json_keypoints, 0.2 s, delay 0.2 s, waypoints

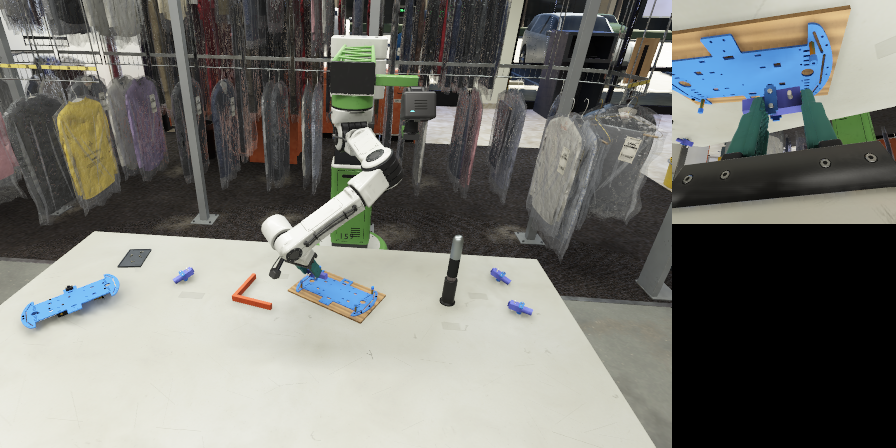R 706 -95 86, -45 33 -83, -47 -88 -10, 37. Base. Camera 1771 49 810, -88 -6 -46, -8 100 2
{"arm": {"points": [759.9, -135.3, 186.1, 719.8, -70.3, 89.2, 692.6, -120.6, 83.7]}, "base": [0.0, 0.0, 0.000]}

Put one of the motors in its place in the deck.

{"arm": {"points": [770.3, -114.4, 168.0, 722.0, -59.6, 70.2, 700.3, -99.5, 69.1]}, "base": [-0.2, 0.1, 0.000]}
